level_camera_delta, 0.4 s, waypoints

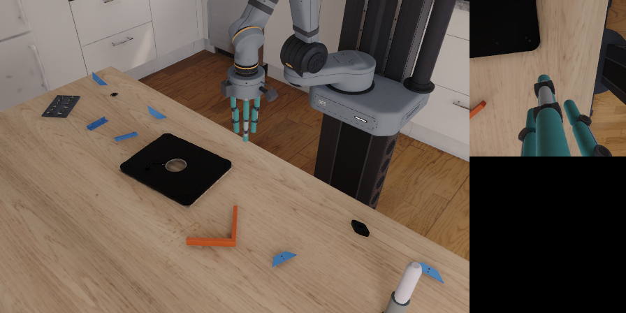R 27 727 992, 0 100 1, -2 -1 100, 42. Base. Camera 1651, 0 64 77, 100 0 0

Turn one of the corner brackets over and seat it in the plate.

R527540362499543501500 B500500500
